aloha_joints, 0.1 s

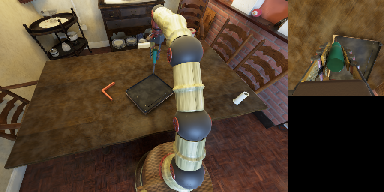R joints 6 33 12 55 0 79 46, 759 -74 992, 1 -1 -100, -79 -61 0, 33. Torso joints 55. Base. Camera 50 174 1536, 56 -13 -82, -22 -97 0
[0.101, 0.572, 0.208, 0.960, -0.002, 1.384, 0.810, 0.25, 0.055, 0.000, 0.000, 0.000]

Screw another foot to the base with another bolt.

[0.100, 0.573, 0.211, 0.962, -0.002, 1.378, 0.811, 0.00, 0.055, 0.000, 0.000, 0.000]
